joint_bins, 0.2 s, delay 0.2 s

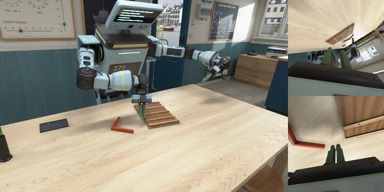R joints 100 26 -94 111 -130 94 -75, 489 -104 834, 38 -18 -91, 33 94 -5, 6. L joints 104 69 -85 62 -38 102 25, 466 456 960, -17 -81 -56, 58 -54 60, 28. Torso joints 413. Base. Camera 1241 -632 1321, -76 54 -37, 57 82 3

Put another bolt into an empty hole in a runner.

126 115 121 115 114 120 125 0 128 128 128 128 128 128 128 65 128 128 128 128
